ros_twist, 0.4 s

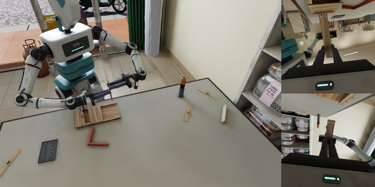R 458 -11 929, 32 95 -1, -95 32 0, 7. L 464 7 970, -31 -95 -1, 95 -31 0, 28. Base. Camera 1293 -553 1761, -52 54 -66, 73 68 -2

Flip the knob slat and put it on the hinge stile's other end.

right_twist: {linear: {x: 0.000, y: 0.000, z: 0.000}, angular: {x: 0.00, y: 0.00, z: 0.00}}
right_gripper: {position: 0.000}
left_twist: {linear: {x: 0.000, y: 0.000, z: 0.000}, angular: {x: 0.01, y: 0.00, z: 0.00}}
left_gripper: {position: 0.043}
cmd_vel: {linear: {x: 0.000, y: 0.000}, angular: {z: 0.000}}
